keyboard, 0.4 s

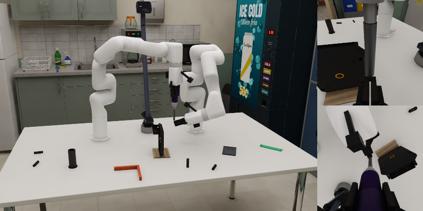R 97 432 1748, 0 100 0, -47 0 -88, 35. L 120 618 1747, -94 34 10, 11 0 99, 2. Camera 785, 0 28 96, 100 0 0

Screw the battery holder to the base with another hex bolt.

R> f4 w2 q30 x35 L> x2
